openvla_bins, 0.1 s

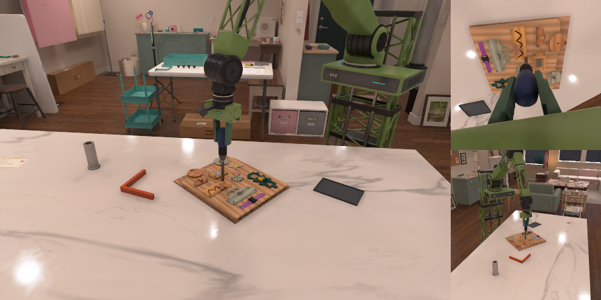R -9 -24 973, -1 90 44, -81 -27 53, 34. Base. Camera 593, 0 -89 -45

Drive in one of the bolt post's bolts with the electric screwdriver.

128 128 128 128 128 128 58 128 128 128
